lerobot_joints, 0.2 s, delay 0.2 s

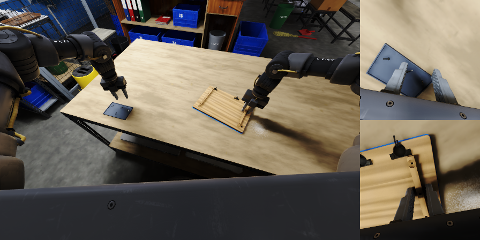R joints 97 48 -118 92 -67 5 -9, 525 -407 25, -1 1 -100, -61 -79 0, 22. L joints 100 25 -125 67 -65 20 -40, 634 314 64, -1 0 -100, 10 -99 0, 46. Torso joints 657. Base. Camera 121 -4 579, 54 -3 -84, -5 -100 0
{"right_j1.pos": 96.7, "right_j2.pos": 48.3, "right_j3.pos": -117.8, "right_j4.pos": 91.7, "right_j5.pos": -67.1, "right_j6.pos": 4.5, "right_j7.pos": -9.1, "right_grip.pos": 20, "left_j1.pos": 100.1, "left_j2.pos": 24.7, "left_j3.pos": -124.9, "left_j4.pos": 67.0, "left_j5.pos": -64.9, "left_j6.pos": 20.4, "left_j7.pos": -40.1, "left_grip.pos": 42, "t1.pos": 656.9, "forward.pos": 0.0, "left.pos": 0.0, "turn_left.pos": 0.0}

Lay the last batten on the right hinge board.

{"right_j1.pos": 97.8, "right_j2.pos": 48.5, "right_j3.pos": -117.5, "right_j4.pos": 92.2, "right_j5.pos": -68.1, "right_j6.pos": 5.1, "right_j7.pos": -8.9, "right_grip.pos": 42, "left_j1.pos": 100.1, "left_j2.pos": 24.8, "left_j3.pos": -124.8, "left_j4.pos": 67.1, "left_j5.pos": -64.9, "left_j6.pos": 20.3, "left_j7.pos": -40.0, "left_grip.pos": 42, "t1.pos": 657.1, "forward.pos": 0.0, "left.pos": 0.0, "turn_left.pos": 0.0}
